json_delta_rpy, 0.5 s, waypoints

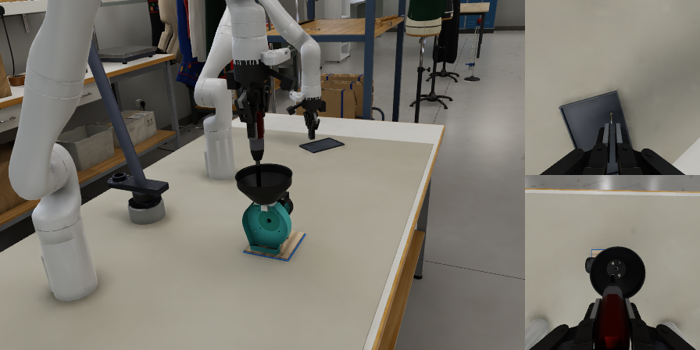R 389 -41 314, 0 1 -100, 2 -100 -1, 30. L 253 696 53, -1 1 -100, -62 78 1, 6. Camera 821 -890 605, -41 82 -39, 90 42 -6

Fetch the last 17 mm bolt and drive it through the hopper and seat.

{"right": {"position": {"x": -0.9, "y": 0.2, "z": -6.8}, "grip": 0.00}, "left": {"position": {"x": 0.6, "y": -0.5, "z": -25.5}, "rotation": {"roll": 0.0, "pitch": 0.0, "yaw": -0.5}, "grip": 0.09}}
